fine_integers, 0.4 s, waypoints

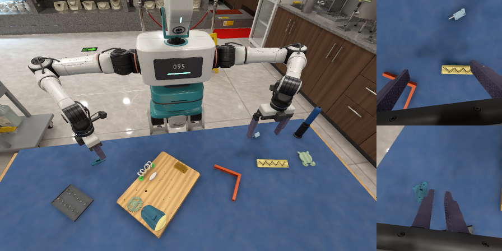R 314 -390 93, 0 1 -100, 85 53 0, 22. L 369 360 178, 0 0 -100, 1 100 0, 128. Base. Camera 804 -81 768, -67 13 -73, 17 99 2
31380,-39028,9287,-15174,-27472,-64,2189,36924,36001,17781,-146,-31407,52,12800,0,0,0

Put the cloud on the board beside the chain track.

28222,-43795,6249,-17952,-25735,26,2188,36959,36001,17767,-165,-31415,34,12800,0,-3,-1
